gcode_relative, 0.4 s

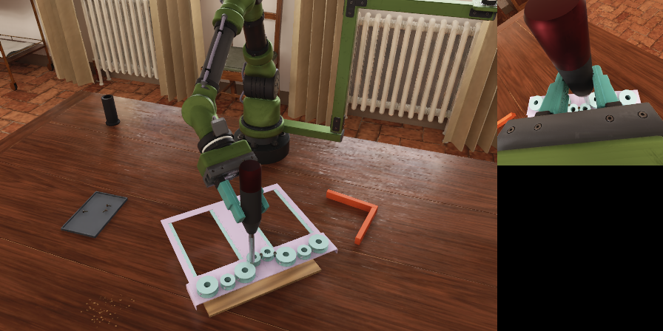R 504 156 979, 53 67 -52, 78 -62 -1, 38. Camera 1028 359 1478, -76 -30 -58, -35 93 -1

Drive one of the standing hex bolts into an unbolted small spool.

G91 G1 X-0.4 Y-0.6 Z-3.5 A0.0 B0.0 C0.0 S27.7
